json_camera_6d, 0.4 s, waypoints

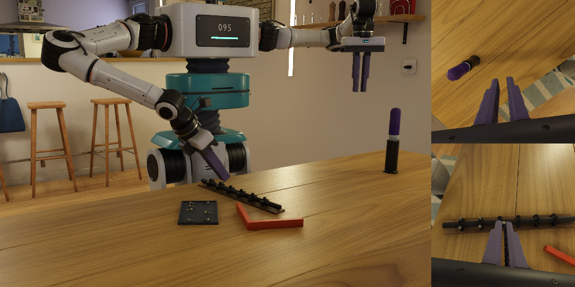R 21 87 1112, 51 71 49, 50 21 -84, 6. L 480 -184 1336, 0 98 20, -100 1 -2, 15. Base. Camera 379, 0 -98 -20
{"right": {"position": [0.021, 0.087, 1.112], "rotation": [0.697, -0.674, 0.244, 0.500, 0.213, -0.840], "gripper": 0.006}, "left": {"position": [0.480, -0.184, 1.336], "rotation": [0.022, 0.201, -0.979, -1.000, 0.008, -0.020], "gripper": 0.015}, "base": [0.000, 0.000, 0.000]}

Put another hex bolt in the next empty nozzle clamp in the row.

{"right": {"position": [0.024, 0.111, 1.126], "rotation": [0.597, -0.765, 0.240, 0.524, 0.146, -0.839], "gripper": 0.000}, "left": {"position": [0.479, -0.184, 1.335], "rotation": [0.022, 0.201, -0.979, -1.000, 0.009, -0.020], "gripper": 0.015}, "base": [0.000, 0.000, 0.000]}
